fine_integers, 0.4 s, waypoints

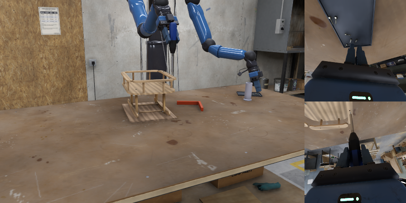R 797 -168 363, 61 10 -79, -16 99 1, 36. L 550 507 35, 24 24 -94, -70 72 0, 9. Base. Camera 1982 -561 406, -94 23 -26, 24 97 0
79665,-16792,36321,-1906,24708,741,3634,55045,50665,3488,-10590,26079,1830,931,0,0,0

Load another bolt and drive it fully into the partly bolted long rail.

79268,-17005,36053,-1904,24692,740,30,55057,50789,2506,-10605,26064,1835,965,-1,6,2
